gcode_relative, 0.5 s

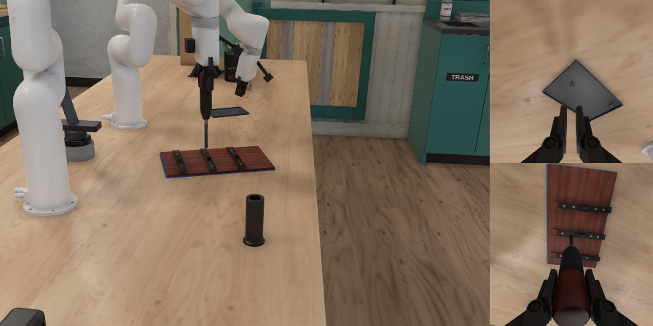R 387 20 244, 0 0 -100, 41 -91 0, 34. L 439 545 94, -23 10 -97, -30 -95 -3, 11. Camera 629 -1479 593, -8 93 -37, 100 9 2

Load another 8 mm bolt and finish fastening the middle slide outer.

T1 G91 G1 X-0.2 Y0.1 Z-11.9 A0.0 B0.0 C0.0 S0.0
T2 G91 G1 X-0.1 Y0.0 Z0.0
